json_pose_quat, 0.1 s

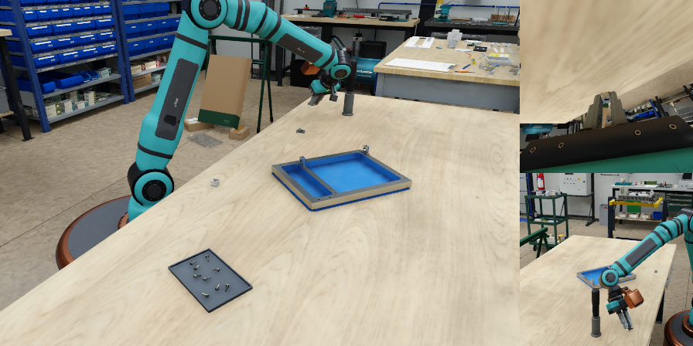R 495 590 47, -46 41 -79, -67 -74 1, 14. Base. Camera 812 -1023 518, -29 85 -44, 94 33 0
{"arm": {"position": [0.495, 0.590, 0.047], "rotation": [0.113, -0.883, 0.340, 0.303], "gripper": 0.014}, "base": [0.000, 0.000, 0.000]}

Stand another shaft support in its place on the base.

{"arm": {"position": [0.502, 0.559, 0.059], "rotation": [0.129, -0.852, 0.436, 0.262], "gripper": 0.000}}
